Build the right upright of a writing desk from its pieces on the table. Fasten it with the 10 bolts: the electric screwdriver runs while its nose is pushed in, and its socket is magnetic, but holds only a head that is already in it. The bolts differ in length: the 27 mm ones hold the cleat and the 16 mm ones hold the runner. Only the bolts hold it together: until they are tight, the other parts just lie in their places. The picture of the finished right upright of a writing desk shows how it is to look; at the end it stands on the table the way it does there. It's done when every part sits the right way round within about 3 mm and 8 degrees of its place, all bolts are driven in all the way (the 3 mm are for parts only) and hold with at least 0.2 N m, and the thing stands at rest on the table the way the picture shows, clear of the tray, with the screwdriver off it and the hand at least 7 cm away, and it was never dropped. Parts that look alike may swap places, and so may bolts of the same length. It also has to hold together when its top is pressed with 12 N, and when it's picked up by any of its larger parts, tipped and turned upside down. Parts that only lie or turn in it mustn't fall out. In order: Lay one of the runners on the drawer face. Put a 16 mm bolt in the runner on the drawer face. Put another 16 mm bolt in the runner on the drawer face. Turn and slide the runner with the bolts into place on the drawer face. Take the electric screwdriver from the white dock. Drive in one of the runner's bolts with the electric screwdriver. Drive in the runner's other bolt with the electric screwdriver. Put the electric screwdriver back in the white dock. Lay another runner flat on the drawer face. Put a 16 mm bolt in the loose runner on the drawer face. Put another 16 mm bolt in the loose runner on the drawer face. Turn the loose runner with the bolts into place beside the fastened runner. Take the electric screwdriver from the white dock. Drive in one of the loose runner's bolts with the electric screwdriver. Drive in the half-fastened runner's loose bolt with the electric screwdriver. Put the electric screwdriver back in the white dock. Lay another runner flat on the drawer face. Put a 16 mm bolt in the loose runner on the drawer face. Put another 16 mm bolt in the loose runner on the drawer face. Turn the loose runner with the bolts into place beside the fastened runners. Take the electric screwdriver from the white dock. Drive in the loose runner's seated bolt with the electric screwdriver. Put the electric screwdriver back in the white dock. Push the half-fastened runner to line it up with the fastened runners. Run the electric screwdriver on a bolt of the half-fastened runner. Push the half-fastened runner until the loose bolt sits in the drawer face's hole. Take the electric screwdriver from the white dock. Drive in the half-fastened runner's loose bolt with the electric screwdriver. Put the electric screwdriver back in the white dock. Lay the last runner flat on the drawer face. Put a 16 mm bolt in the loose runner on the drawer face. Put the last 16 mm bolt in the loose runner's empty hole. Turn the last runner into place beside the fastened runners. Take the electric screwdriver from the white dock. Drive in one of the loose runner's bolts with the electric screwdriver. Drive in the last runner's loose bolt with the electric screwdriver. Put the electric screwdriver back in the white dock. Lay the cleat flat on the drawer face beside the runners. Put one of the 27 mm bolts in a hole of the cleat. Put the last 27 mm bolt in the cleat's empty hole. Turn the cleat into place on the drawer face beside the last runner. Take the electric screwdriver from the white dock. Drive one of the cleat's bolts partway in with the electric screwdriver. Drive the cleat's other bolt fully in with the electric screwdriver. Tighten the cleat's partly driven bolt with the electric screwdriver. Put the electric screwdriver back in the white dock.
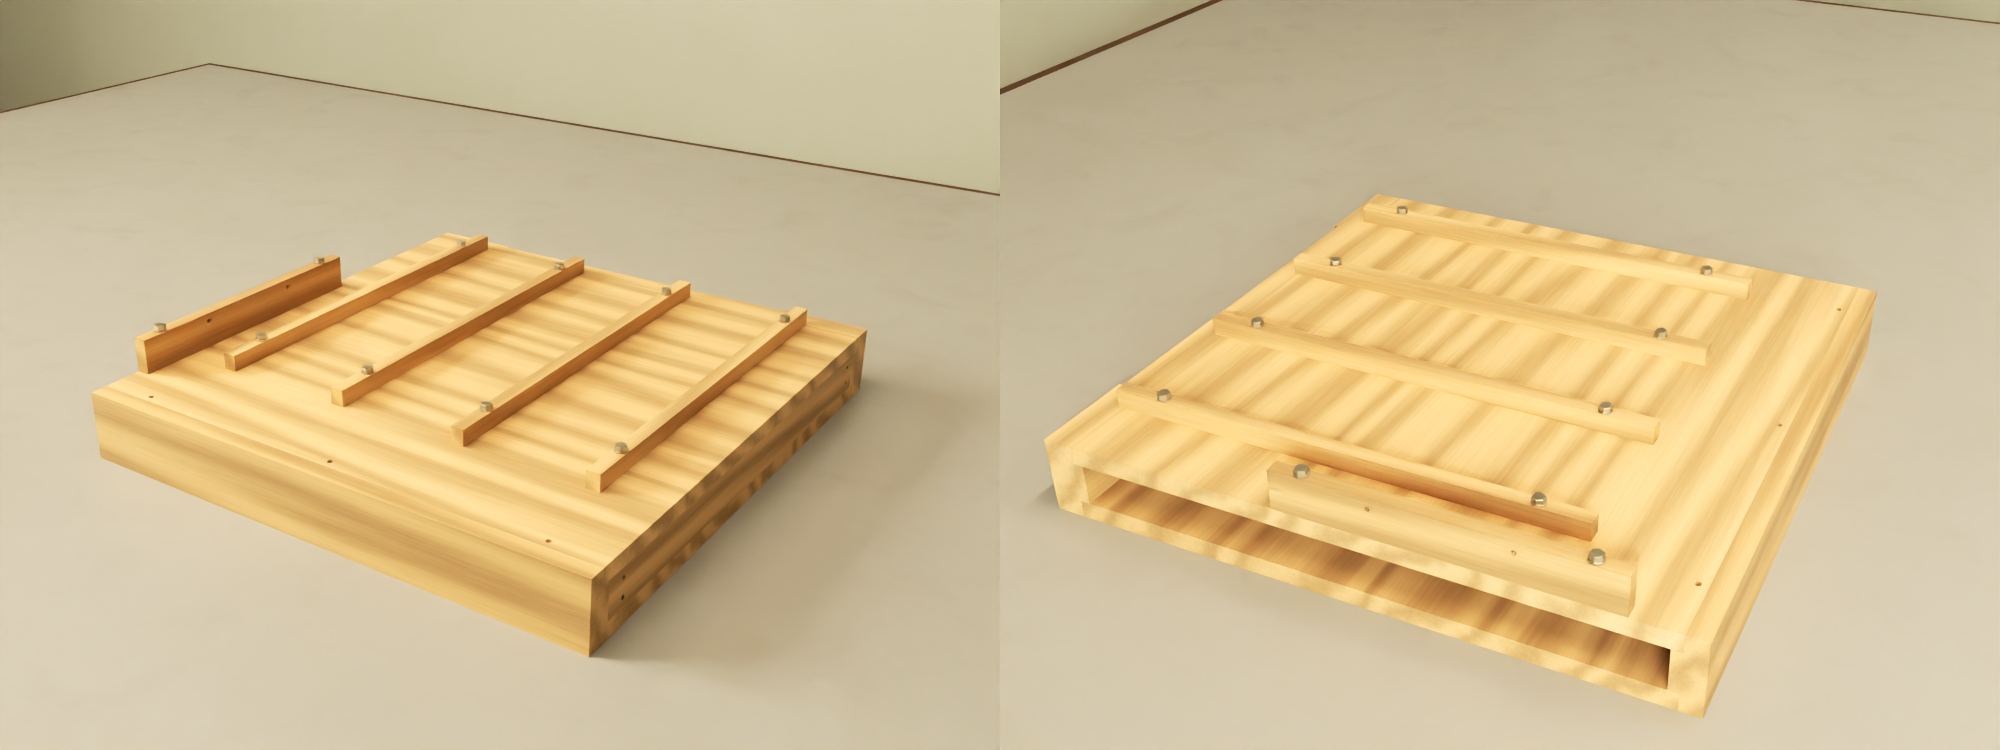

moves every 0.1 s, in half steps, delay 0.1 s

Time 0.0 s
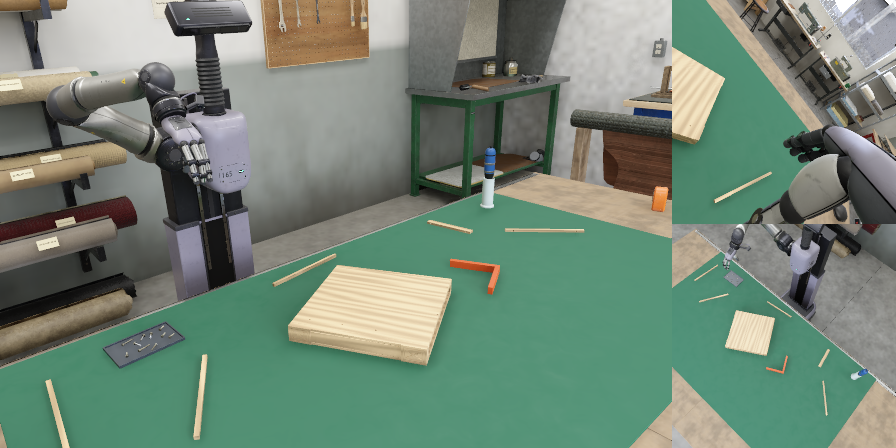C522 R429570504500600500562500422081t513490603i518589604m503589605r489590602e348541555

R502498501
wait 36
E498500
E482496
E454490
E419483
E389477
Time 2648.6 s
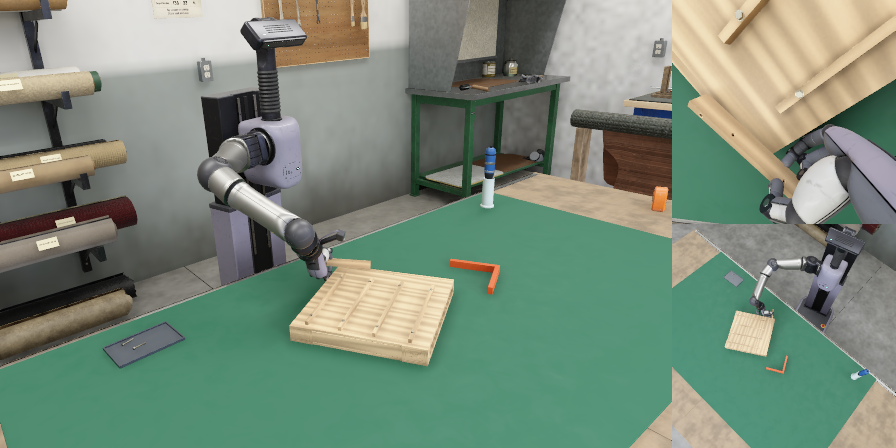C522 R492651565535521591493598480007t514525590i515553591m505537553r492536547e421590574

hold
hold
hold
hold
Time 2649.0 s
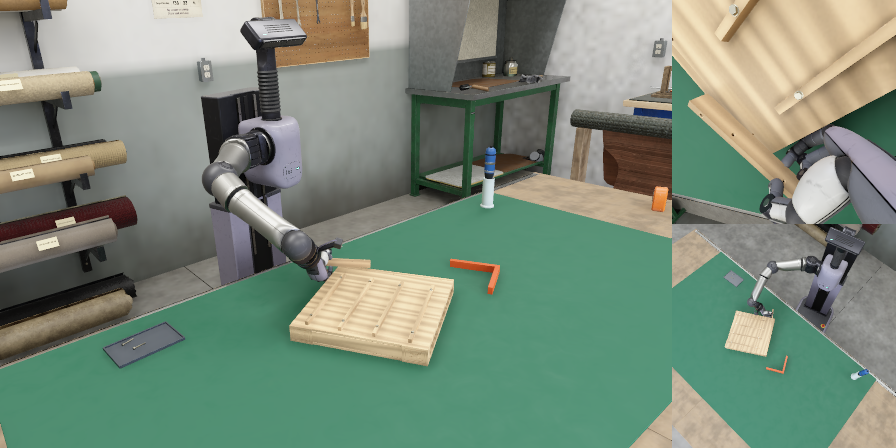C522 R492651565536510593498599490007t514525590i515553591m505537553r492536547e424593574

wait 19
R500500500
R498504501
R498508501
R500510503
R501510502
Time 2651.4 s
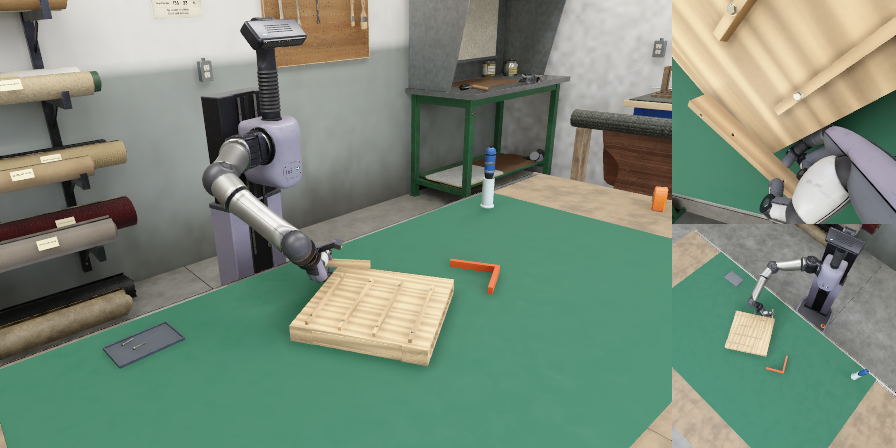C522 R492651565535510593498599490007t514525590i515553591m505537553r492536547e424594574

R501508502
hold
hold
hold
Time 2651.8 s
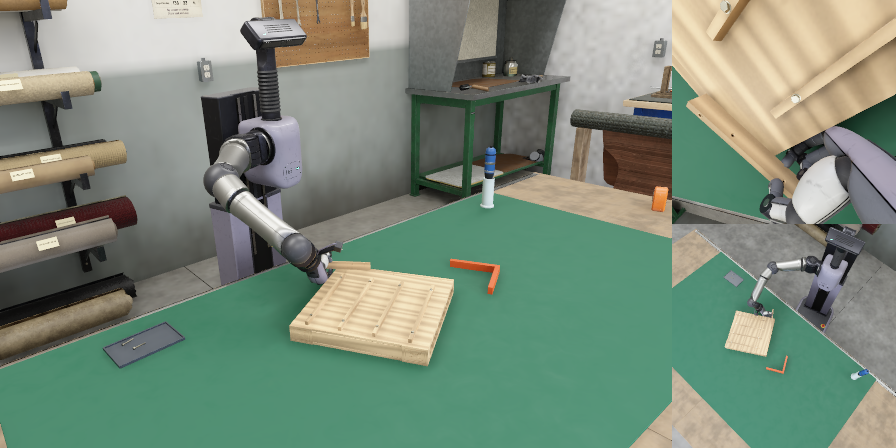C522 R492653565535510593498599490007t514525590i515553591m505537553r492536547e425594574

hold
hold
hold
hold
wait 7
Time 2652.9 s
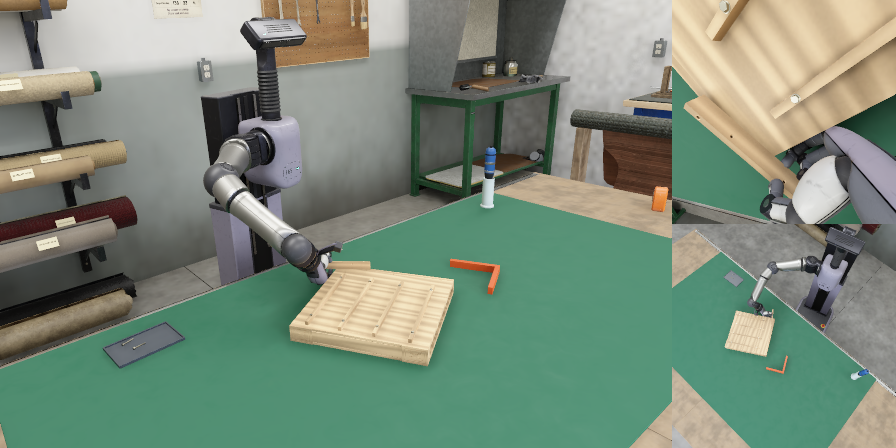C522 R492653565536510593498599490007t514525590i515553591m505537553r492536547e425594574

Rt501504499
Rt501503499i500497499
hold
Rt501503499i500498499m500500501r500499501
Rt501502499
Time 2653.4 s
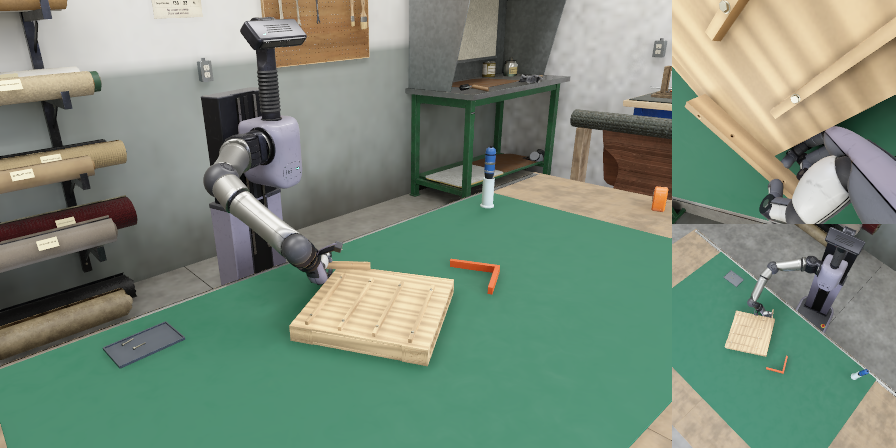C522 R492653565536510593498599490008t514525590i515553591m505537553r492536547e425594574

Rt500501500i500499500r500500501
Rt500499500i500501500m500500499r500501499
Rt500498500i500502500m500500499
Rt500496500i500503500
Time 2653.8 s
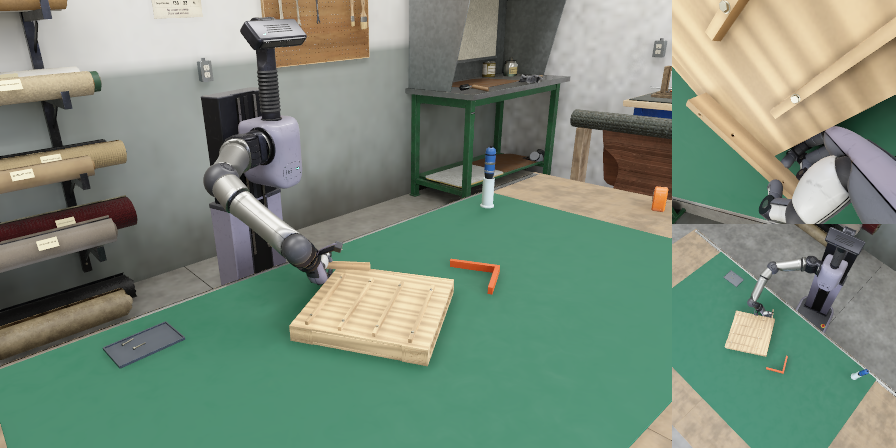C522 R492653565536510593498599490009t514524591i515554591m505537553r492536547e425594574

Rt499496501i499504500
Rt499497500m500500501r500499501
Rt500499500m500499505r500499504
Ri500501500m500498506
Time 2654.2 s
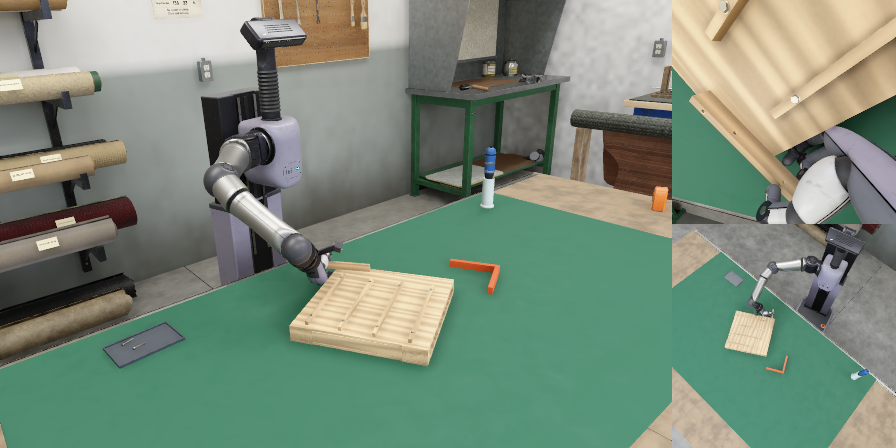C522 R492653565536510593498599490015t513520591i514558591m505537553r492536547e425594574

Ri500501500m500499506r500499505
Rm500500505r500499504
Rr500499504
Rm500501502
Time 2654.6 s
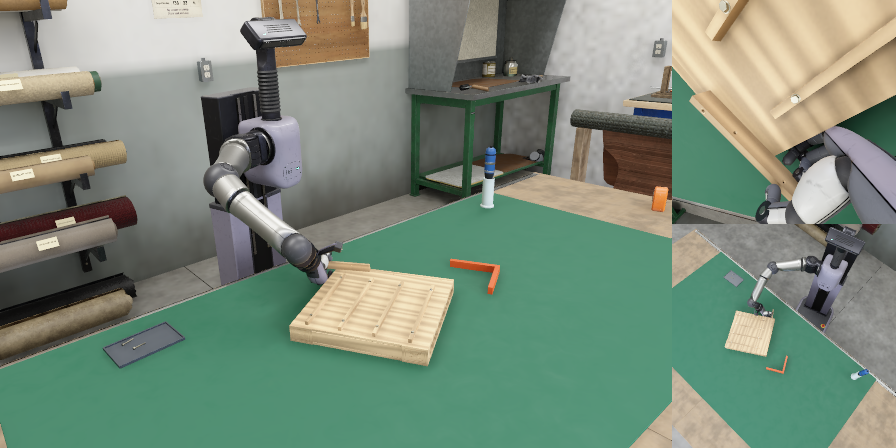C522 R492653565536510593498599490015t514520591i514559591m505536561r492534553e425594574

hold
hold
hold
hold
Ri500501501
hold
hold
hold
hold
hold
Ri500500499
hold
hold
hold
hold
hold
Ri499501500
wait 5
Ri499501501
hold
hold
hold
hold
Ri500500499
hold
R500498503498500501500
R501498504485498506500
R501498504465494513500t500499500
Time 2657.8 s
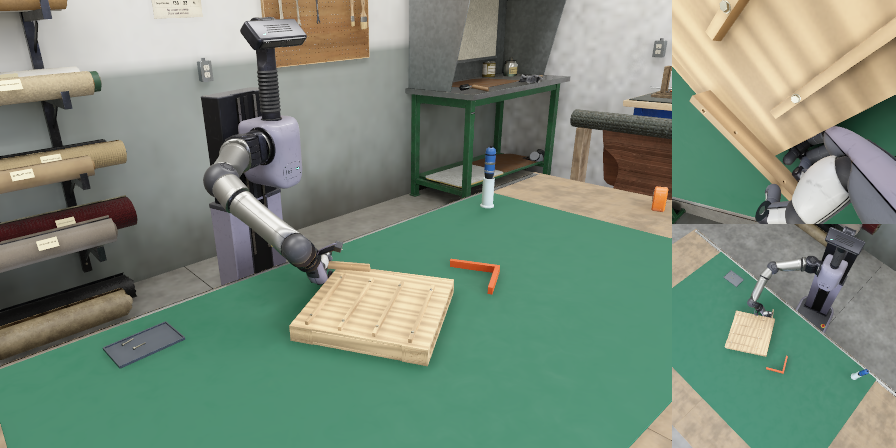C522 R492653565536511593497599490015t514520591i514559591m505537562r492534555e424594574

R502496506447490519500
R504494505437488522500
R504494505431488524500e476456505
R504494505428490523500
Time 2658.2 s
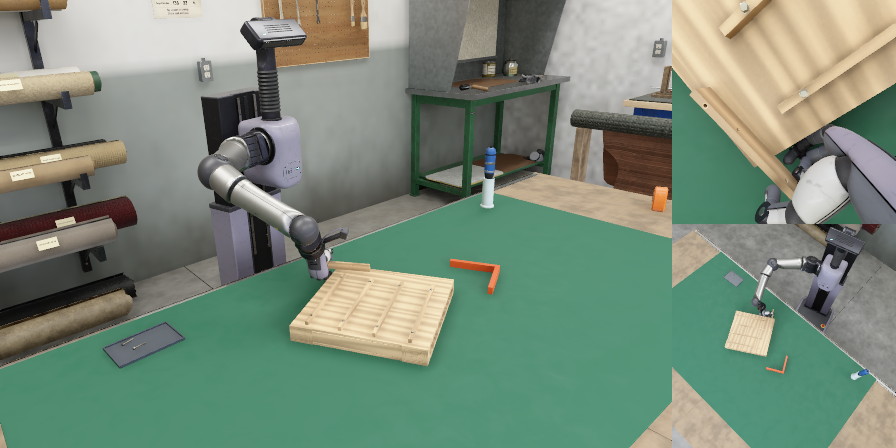C522 R492654565528538588489592463016t514519591i514560591m505537562r492534555e422589574

R504494505425494523500
R502494503424496521500
R501492504425498520500
R501490504425498520500
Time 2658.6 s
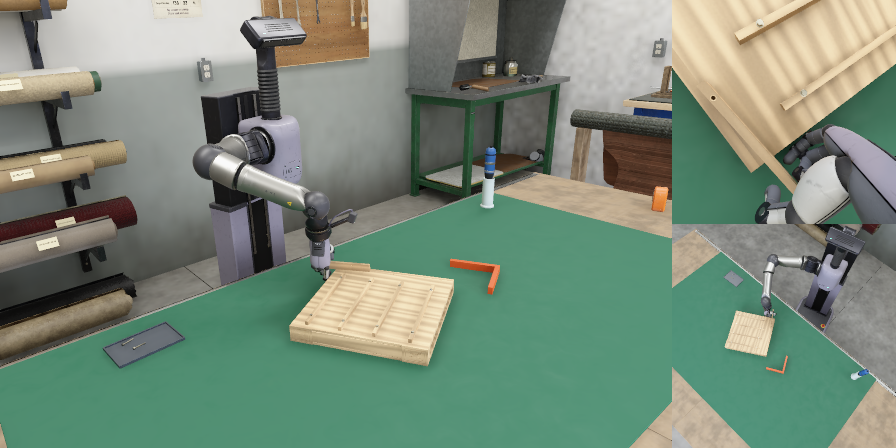C522 R492655565518573566480569430017t514519591i514560591m505537562r492534555e419582575

R501486504425500520500r500500501
R504480502424500519500
R516464501429500518500
R530446497433500517500e567454517
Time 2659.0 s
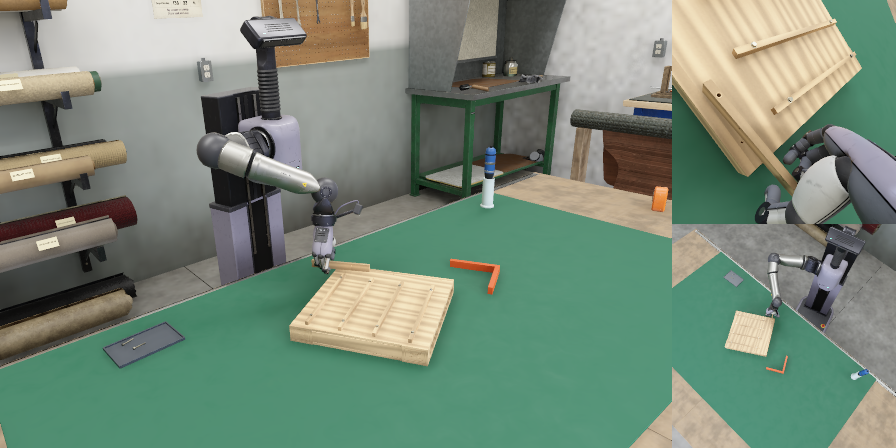C522 R492653564508594532474533409017t514519591i514560591m505537562r492534556e422575576

R540436498446500515500
R544438495458500511500
R534452495475500506500
R519472499
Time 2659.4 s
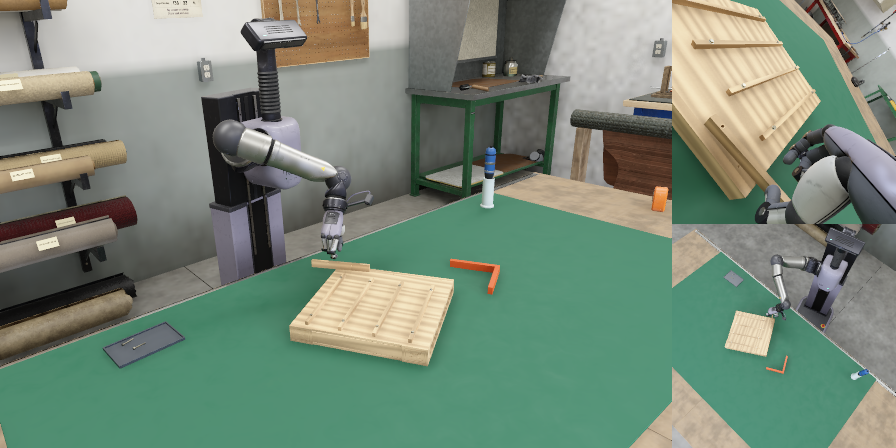C522 R497645562501600504473504404017t514519591i514560591m505537562r492534556e433568578

hold
hold
hold
hold
R501498502
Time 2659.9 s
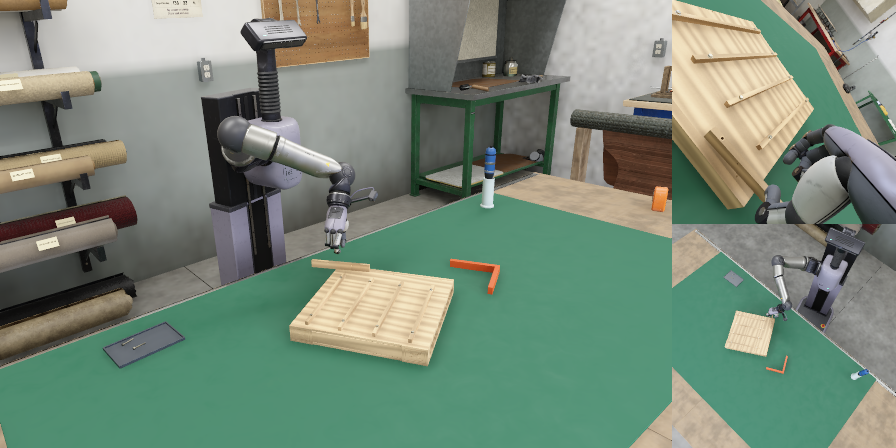C522 R499642562500600500473500404017t514519591i514560591m505537562r492534556e436566580

Ri500501502m500500501
Rt500496506i500506508m500500509
Rt500486512i501517513m499510527
Rt499476513i503524511m499534540
Rt500476507i505521505m500545534
Rt499484501i505510500m501542516
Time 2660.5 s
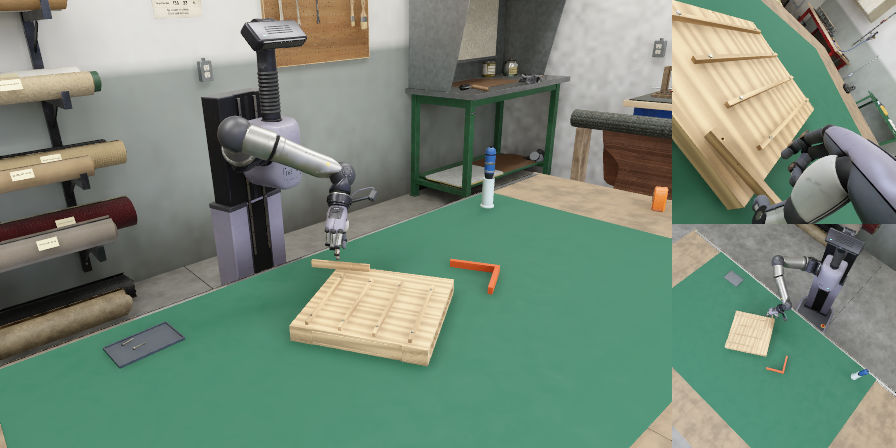C522 R499642562500600500473501404042t514506603i514577605m504545589r492534556e436566580

Rt499492498i504504499m501525502
Rm501512499
hold
hold
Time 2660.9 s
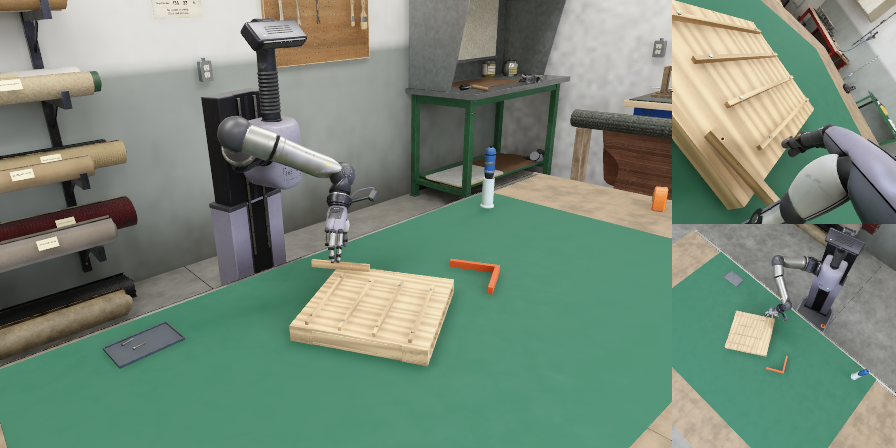C522 R499642562500600500473501404081t513490603i520588605m505588605r492534556e436566580

R503502500494500502500t500513502i500491501m500491500
R506508501486500505500t500517502i500488501m500488500
R508510501484500505500t500515501i500488500m500489500
Rt500510500i500490500m500488500
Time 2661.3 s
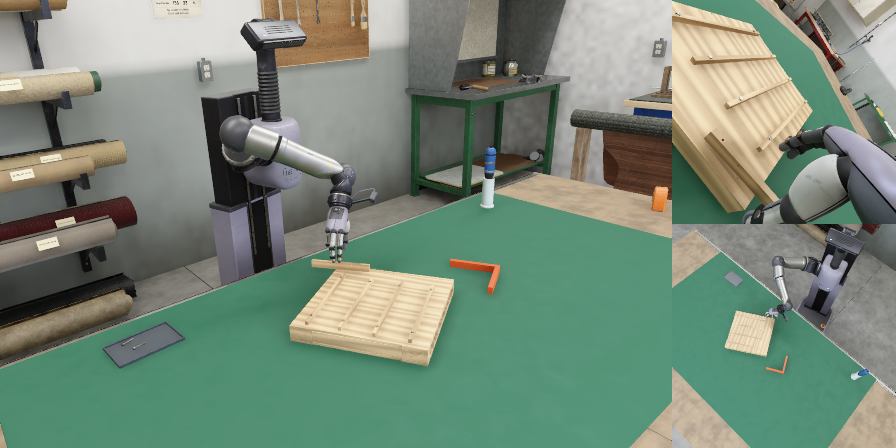C522 R499643562499600497473497404065t513502605i520578606m505580605r492534556e437566580

Rt500510500i500489500m500488500
Rt500513500i500488500m500488500
Rt500512500i500489500m500488500
Rt500510500i500488500m500488500
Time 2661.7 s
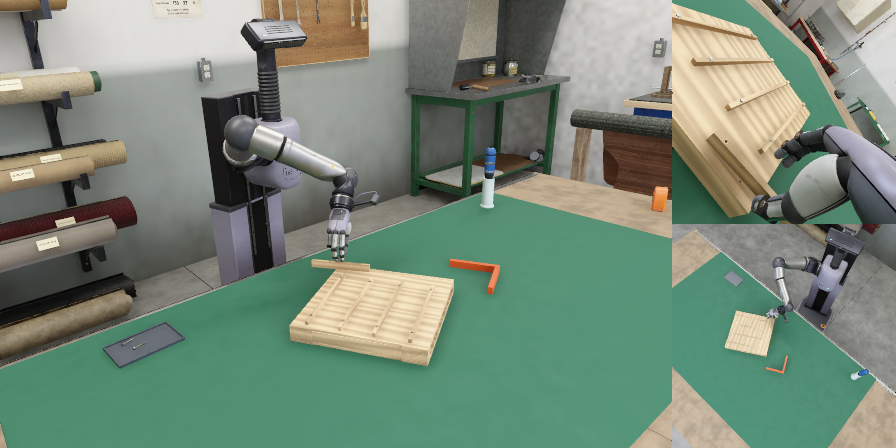C522 R500644561498600493473493404038t513515605i520565606m505566606r492534556e440566580

Rt500503499i500497499m500497499r500500499
Rt501513496i499492498m500493497r500500498
Rt502523492i498488497m500489496r500500497
Rt503526490i498486496m499486495
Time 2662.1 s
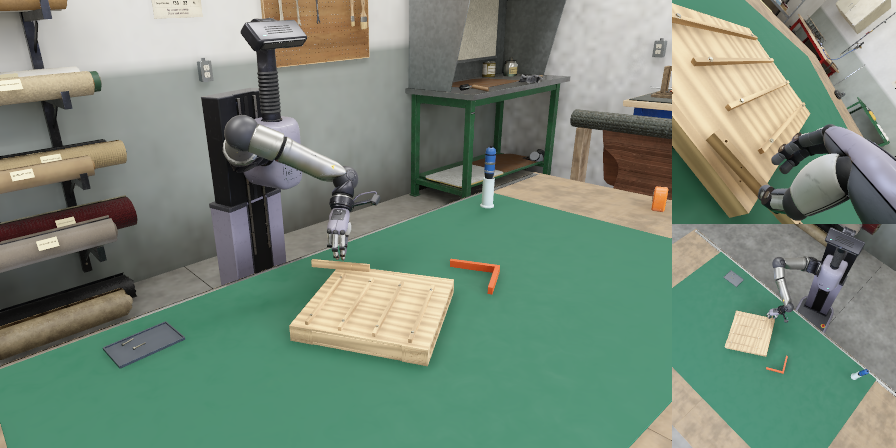C522 R500644561498600493473493404018t513526603i520556604m505557604r492534554e440566581

Rt502518493i499490497m499491497r500500498
Rt498484506i501507503m500506504r500499500
Rr500500503
Ri501506502r500500503
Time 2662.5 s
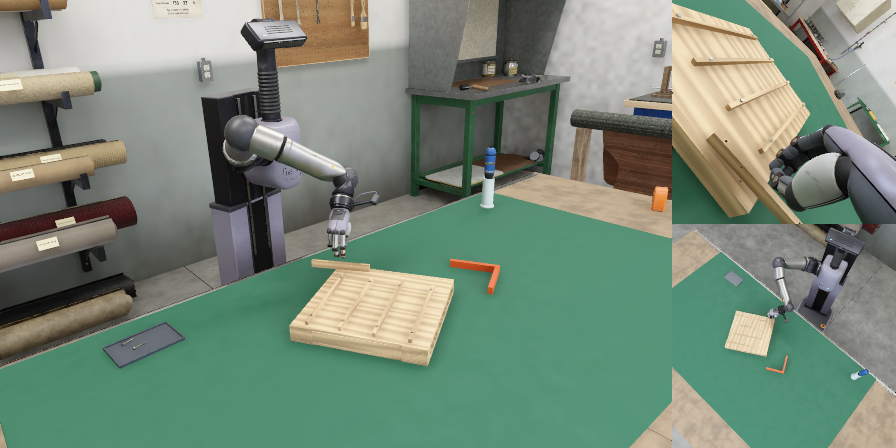C522 R500644561498600493473493404002t513536601i519551604m505550603r492534553e440566581

hold
hold
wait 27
R500502500498502501500
R498512497498510501500
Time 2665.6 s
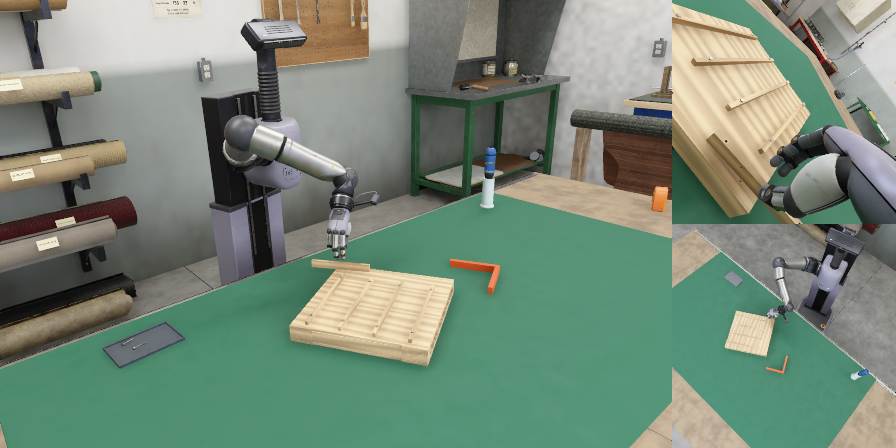C522 R500644561498600493473493404019t512523605i520555605m505555606r492534555e440566580

R496522495498516501500
R496530498500514500500
R497532500500510500500
R498530501
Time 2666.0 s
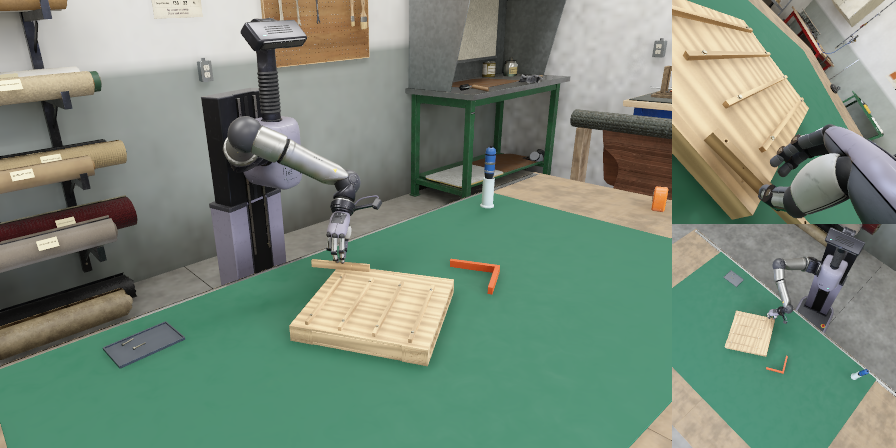C522 R499647561497600493467492406019t512523605i520555605m505555606r492534555e442567580

R500524503
hold
hold
hold
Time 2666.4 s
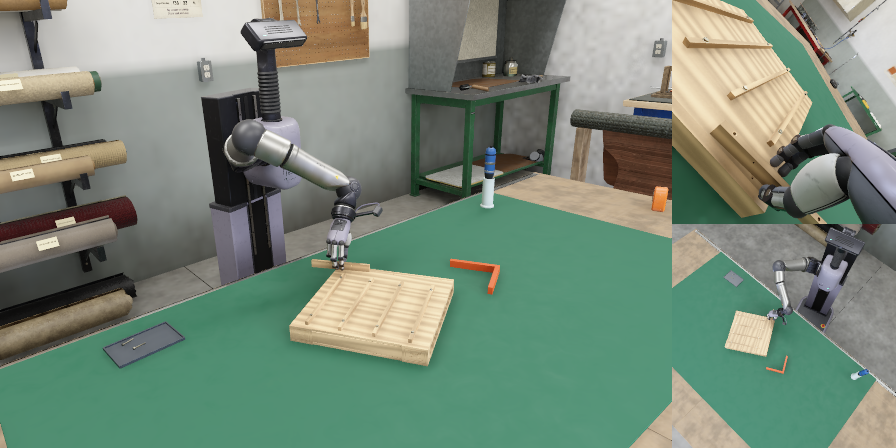C522 R499651561497600493465492407019t512523605i520555605m505555606r492534555e444569580

hold
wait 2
Rt500504500i500496500m500496500
Rt500506500i500495500m500494500
Rt500506500i500495500
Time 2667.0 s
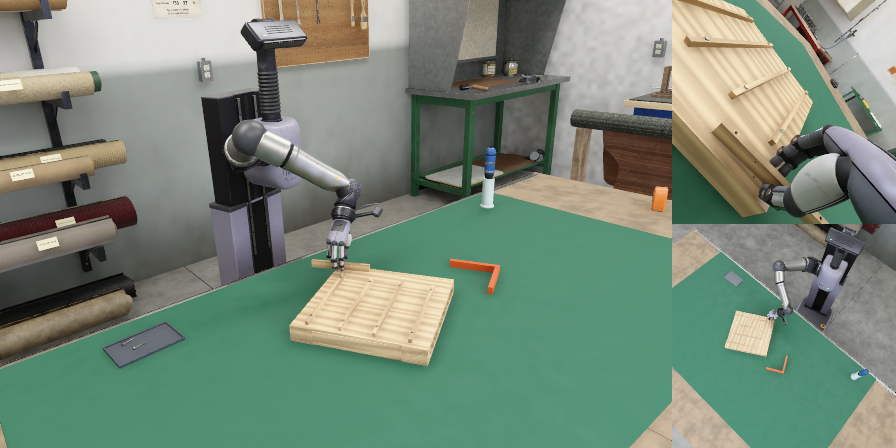C522 R499651561497600493465492407016t512525605i520553606m505553606r492534555e444569580

Rt500506500i500494500m500494500
Rt500505500i500494500m500494500
Rt500505500i500494500m500494500
Rt500503499i500498499m500498499
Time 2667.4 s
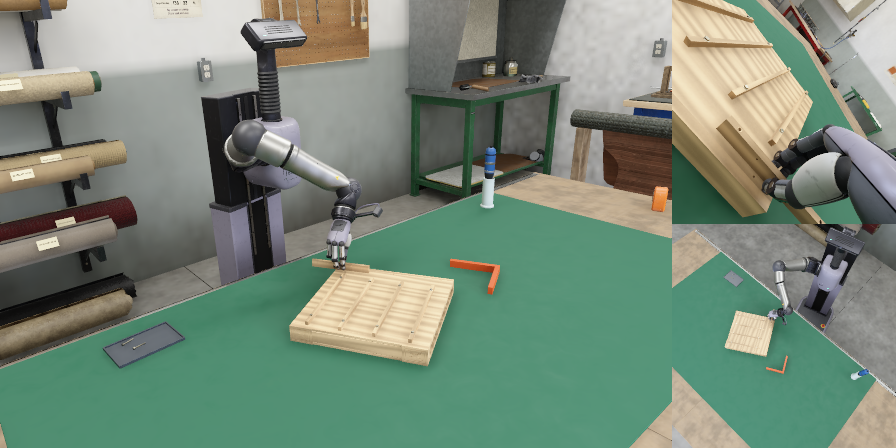C522 R499651561497600493465492407005t512530605i520547606m505547606r492534555e444569580

Rt501508497i499497498m500497497r500500499
Rr500500497
Ri499498499m500497498
Rt501506498
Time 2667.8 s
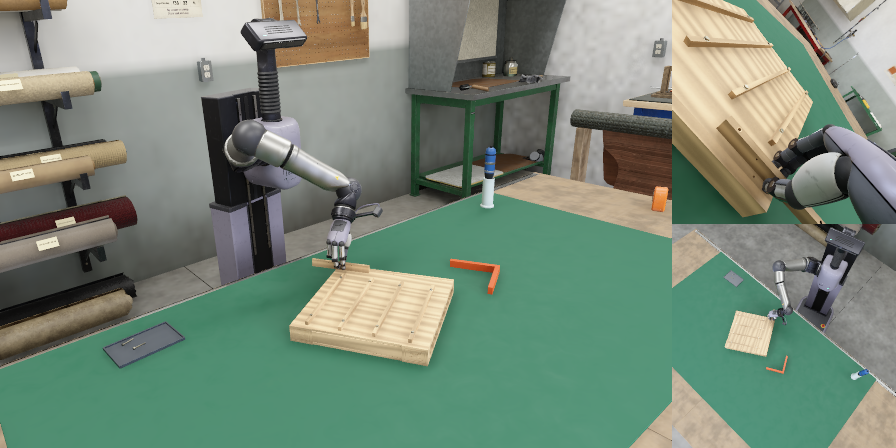C522 R499651561497600493465492407003t513531605i520547605m505547605r492534554e444569580

Rr500500498
Rr500500498
Rt500506498
Rr500501498
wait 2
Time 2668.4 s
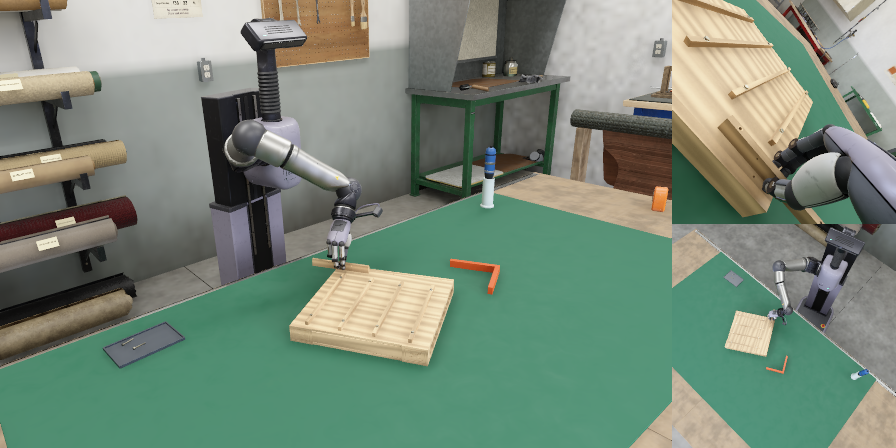C522 R499651561497600493465492407004t513531605i520547605m505547605r492535550e444569580

hold
Rm500497499
hold
hold
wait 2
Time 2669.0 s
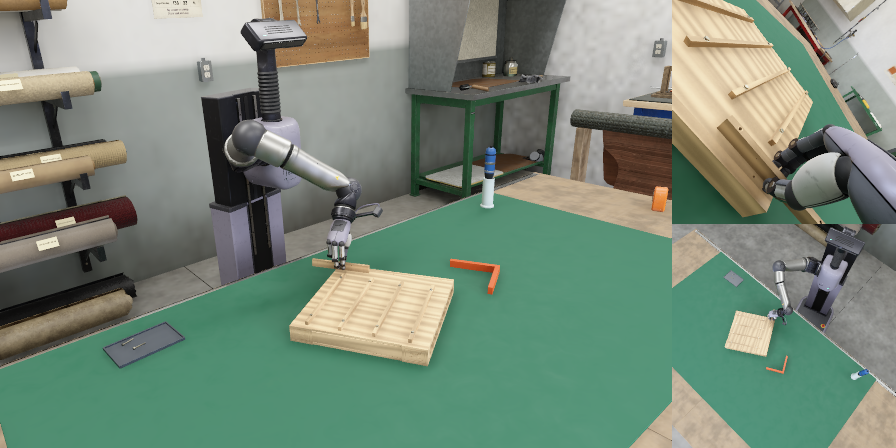C522 R499651561497600493465492407004t513531604i520547605m506547606r492535549e444569580

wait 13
Rt501506498
hold
hold
hold
hold
hold
hold
R501486502
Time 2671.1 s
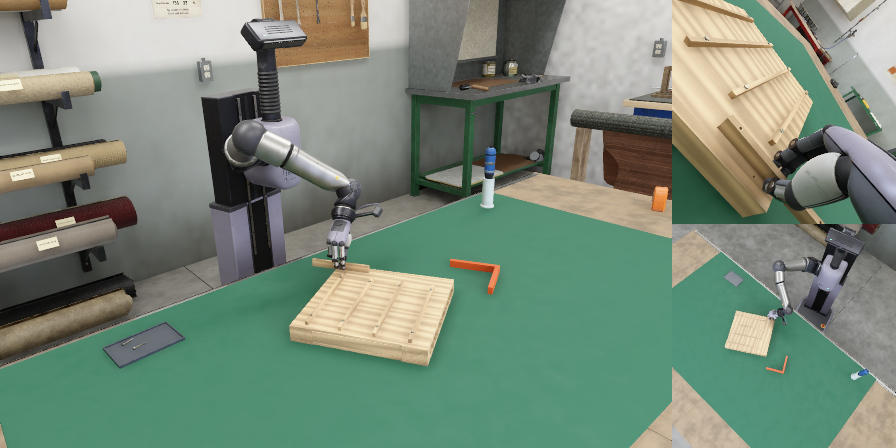C522 R499651561497600493465492407004t513531604i520547605m506547606r492535549e444569580

R507474500e494496499
R527472493
R550478483
R569488476
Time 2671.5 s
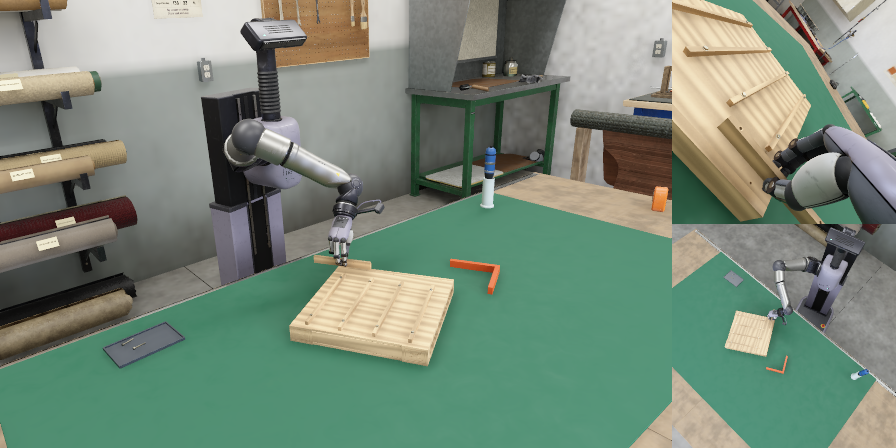C522 R501648560497600493465492407004t513531604i520547605m506547606r492535549e444569580

R579496472
R582498469
R582500469
R582498469e565534521
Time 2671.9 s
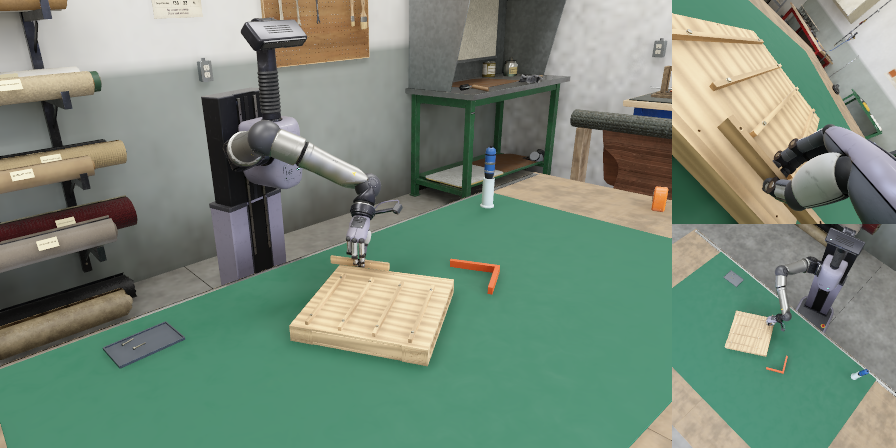C522 R513648555497600493465492407004t513531604i520547605m506547606r492535549e454570583

R580498471
R574498475
R565500480
R551500485
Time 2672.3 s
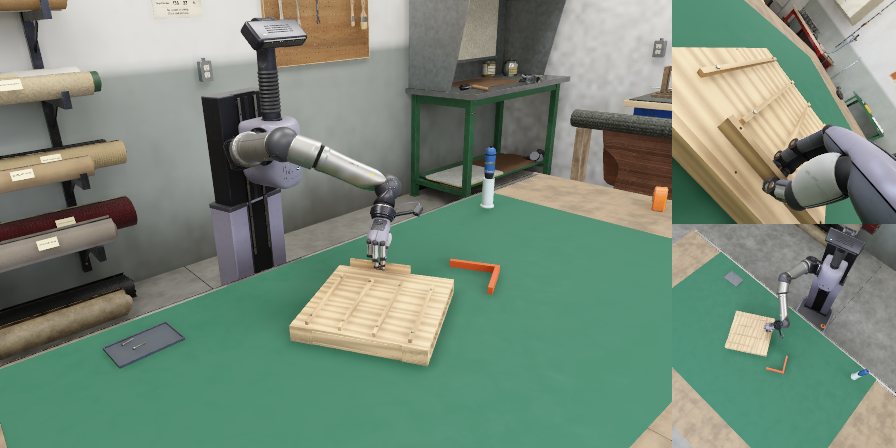C522 R525648550497600493465492407004t513531604i520547605m506547606r492535549e464576587

R539498489
R522498493
hold
hold
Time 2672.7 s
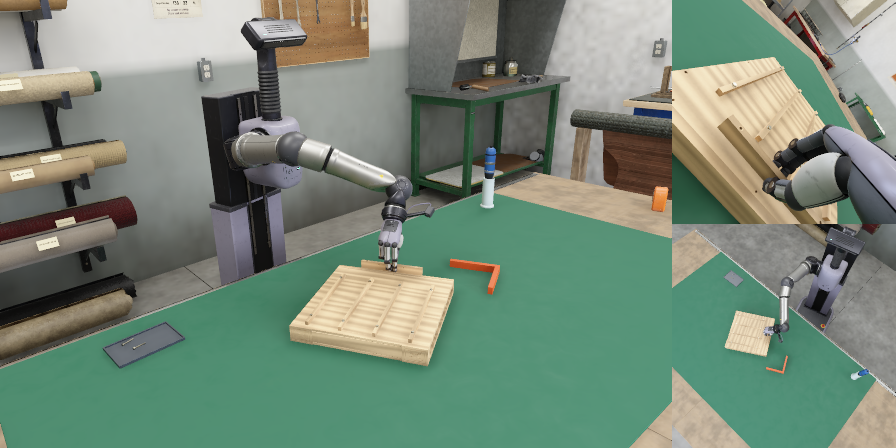C522 R532648548497600493465492407004t513531604i520547605m506547606r492535549e470580590

R501498502
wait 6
Rt500506498
hold
hold
hold
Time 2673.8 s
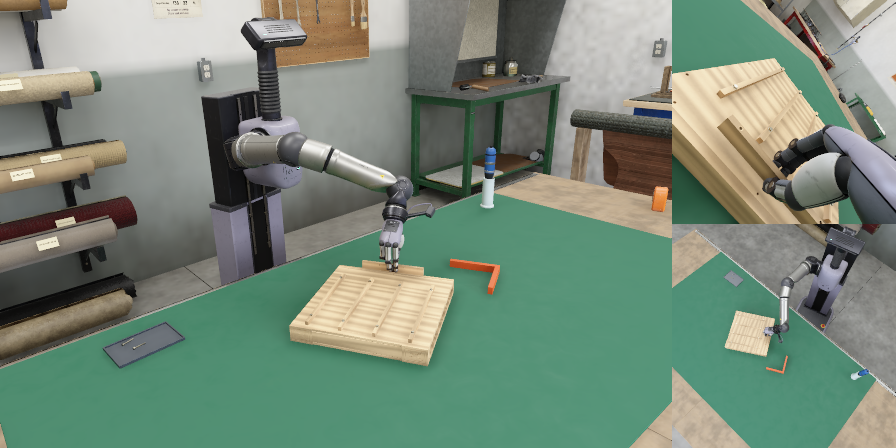C522 R532648548497600493465492406004t513531604i520547605m506547606r492535549e471580591

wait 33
Rt501506499
R498504501
R498514501500502500500
R498518501
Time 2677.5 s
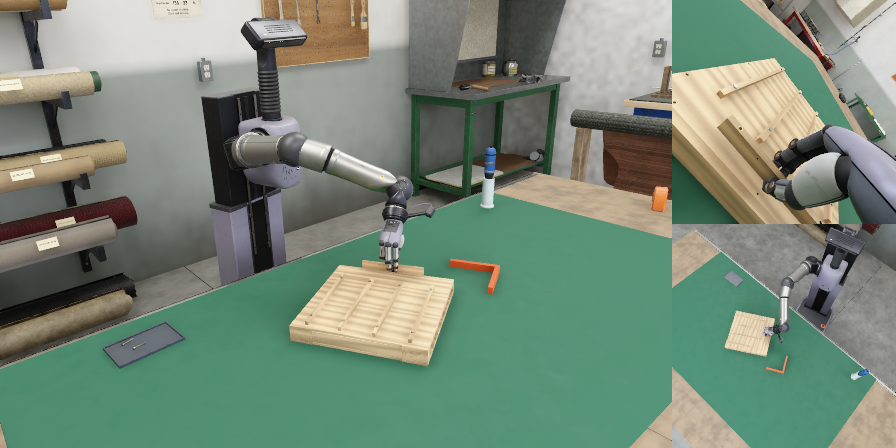C522 R532648548497600493465492406004t513531605i520547605m506547606r492535549e471580591

R498518501t500506498
R498512501
hold
hold
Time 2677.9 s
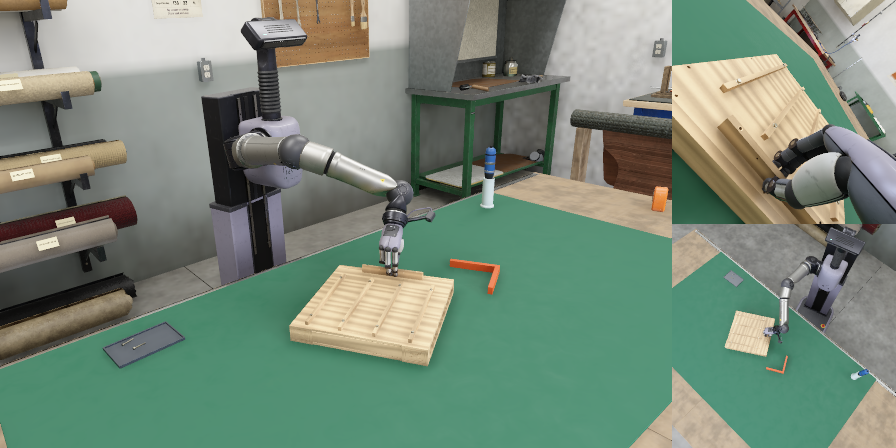C522 R532651548497600493465492407004t513531605i520547605m506547606r492535549e472582591

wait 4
Rt500505498
Rr500500501
Rt500504499
hold
Rt500502500i500499500m500499500
Rt500501500i500501500m500501500r500500499
Rt500499500
Rt500498500i500502500m500502500
Ri500502500m500502500
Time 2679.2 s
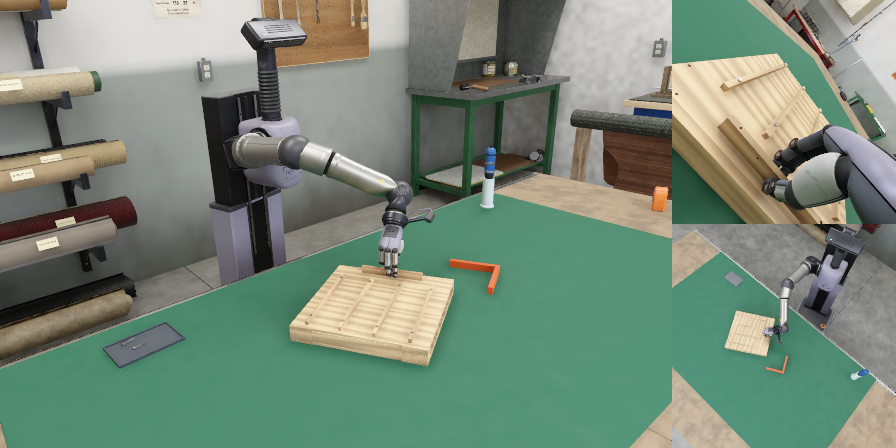C522 R532652548497600493465492407006t512529605i520549606m506548606r492535549e472582591

R500498503
hold
Rt500498500
Rt500495500i500503500m500503500
Rt500494499
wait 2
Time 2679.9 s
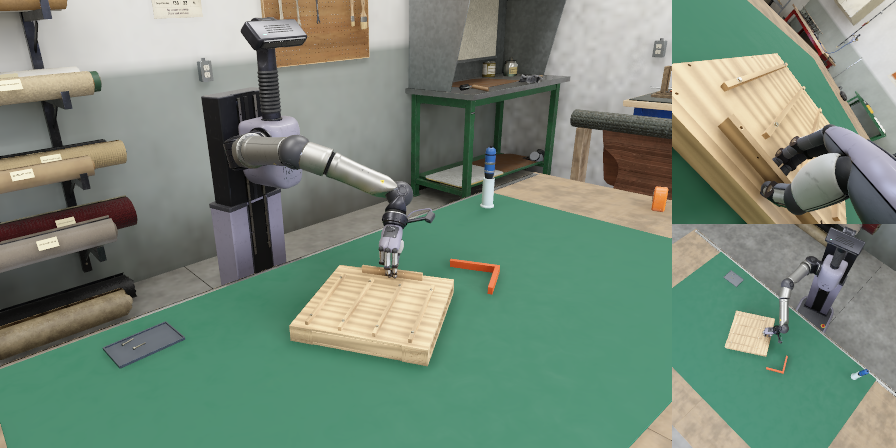C522 R532652548497600493465492407013t512526604i520552606m506552606r492535549e472582591

Rt500501501m500501500r500499503
Rt500502501r500499504
Rr500499504
Rr500500503
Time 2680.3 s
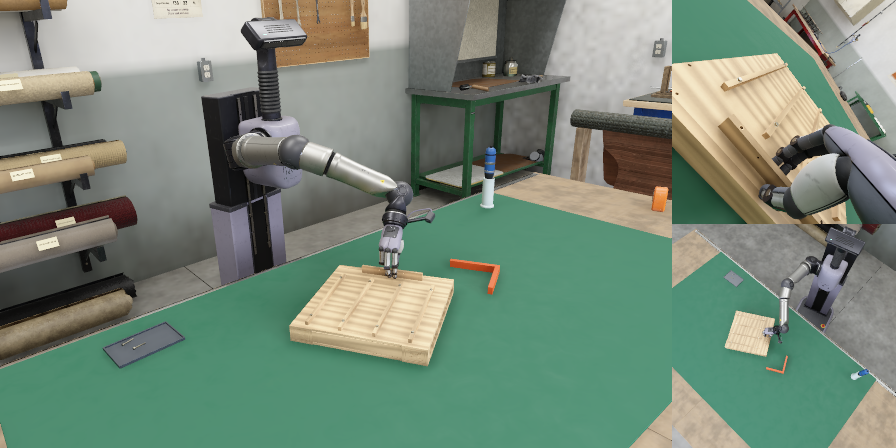C522 R532652548497600493465492407017t512524605i520553606m506553606r492534552e472582591

hold
Rt500501500
hold
R500496503
R500486503
R500476503
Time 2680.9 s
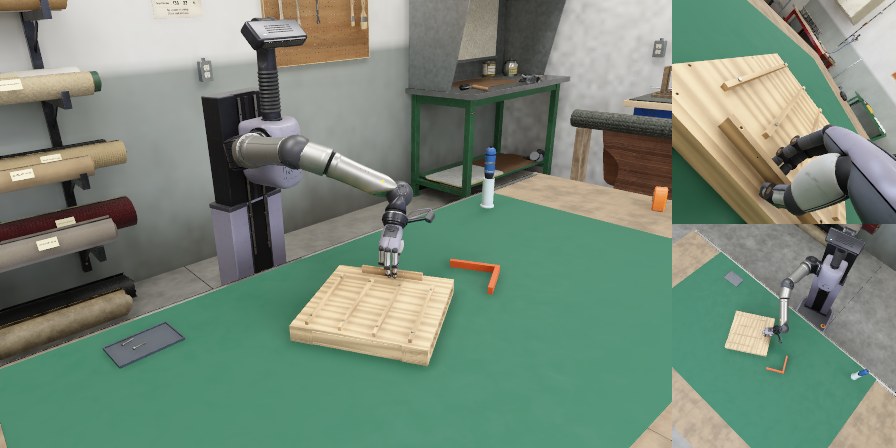C522 R532652548497600493465492407015t512526605i520553606m506554606r492534555e472582591

R498466501
R498466501
R498474501r500500501
hold
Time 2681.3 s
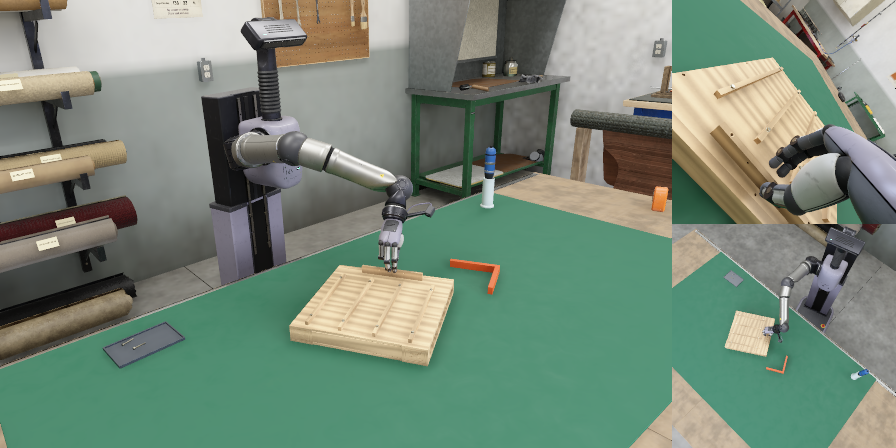C522 R531647548497600493465492407015t513526605i520553606m506554606r492534555e471580591

hold
hold
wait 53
E495499
E476498
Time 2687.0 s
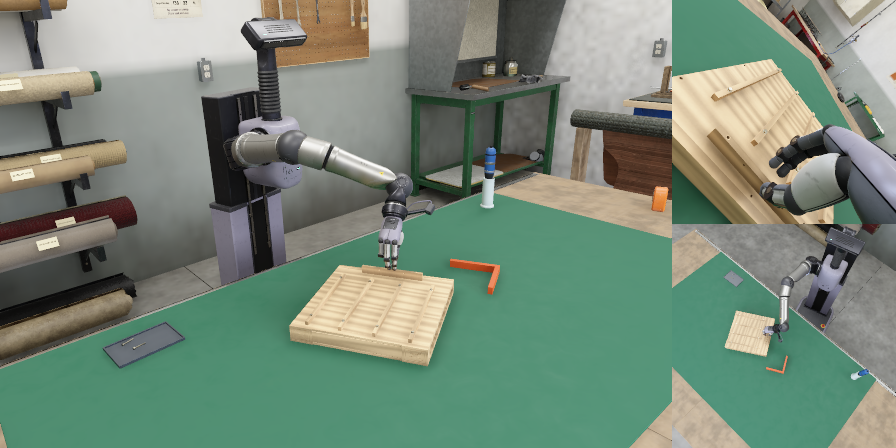C522 R531646548497600493465492407015t513526605i520553606m506554606r492534555e471579591

E448495
E415491
E385488
E363485
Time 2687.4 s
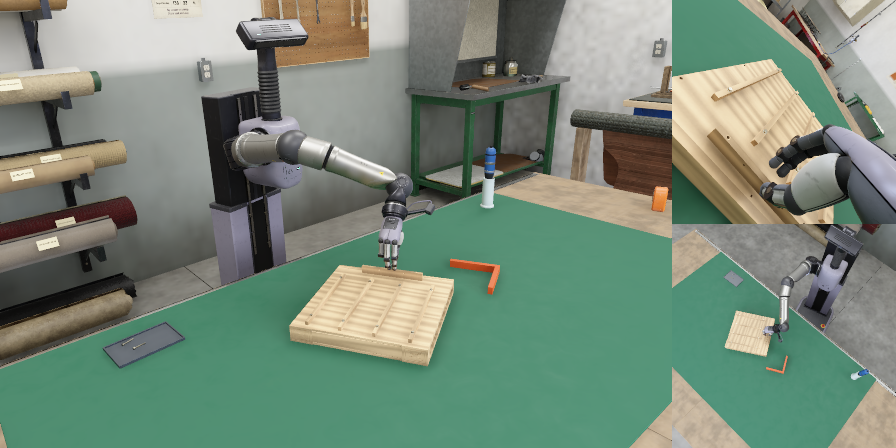C522 R531646548497600493465492407015t513526605i520553606m506554606r492534555e471579591

E349484
E347484
E354485
E372486
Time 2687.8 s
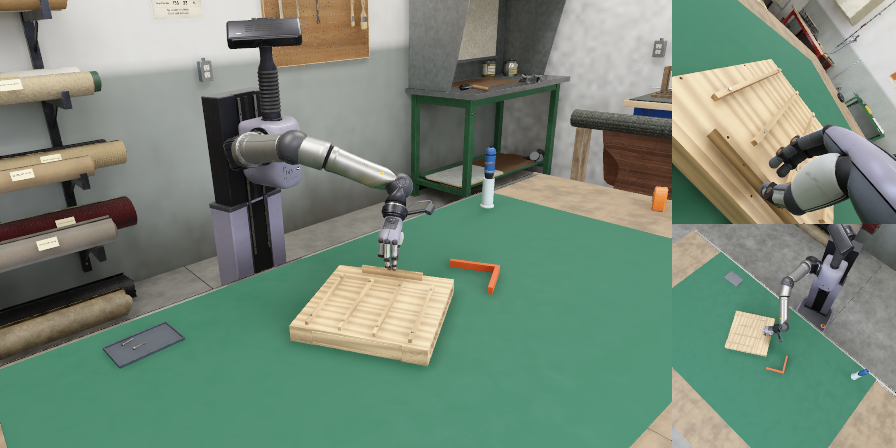C522 R531646548497600493465492407015t513526605i520553606m506554606r492534555e471579591

E399489
E432493
hold
hold
